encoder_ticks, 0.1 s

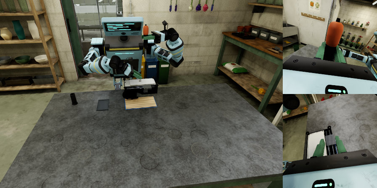R joints 111 16 -66 82 -75 60 -30, 559 98 1049, 1 83 -56, 100 -1 0, 35. L joints 109 35 -28 90 -67 60 -21, 560 129 1327, 26 -96 0, -96 -26 -1, 29. Torso joints 374. Base. Camera 1646 -13 1593, -84 9 -54, 11 99 0
3311,2231,1293,2979,1192,2728,1703,35,3288,2448,1725,3075,1288,2736,1808,29,374,0,0,2048

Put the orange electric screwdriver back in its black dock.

3311,2232,1294,2980,1192,2728,1703,35,3289,2447,1724,3075,1287,2735,1809,1,374,0,-29,2048
